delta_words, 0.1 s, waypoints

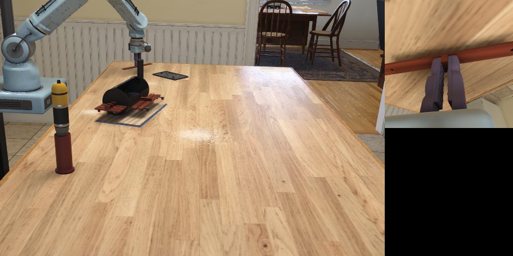R -251 436 2107, 0 100 0, -61 0 -79, 7. Base. Camera 488, 1 34 94, 100 -3 0

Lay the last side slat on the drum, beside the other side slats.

R right 28 up 14 near 14 cw 15 close 2 B500500500
